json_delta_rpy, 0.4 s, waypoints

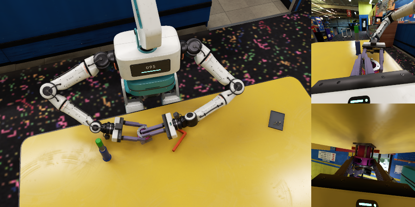R 367 -89 62, 21 95 -23, -98 21 0, 72. L 397 -89 108, 4 -98 -18, -99 -6 11, 10. Base. Camera 1045 -69 1379, -54 5 -84, 16 99 -5

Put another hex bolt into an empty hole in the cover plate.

{"right": {"position": {"x": 0.0, "y": 0.3, "z": 0.0}, "grip": 0.51}, "left": {"position": {"x": 0.0, "y": 0.0, "z": -1.7}, "grip": 0.00}, "base": {"forward": 0.0, "left": 0.2, "turn_left": 0.0}}
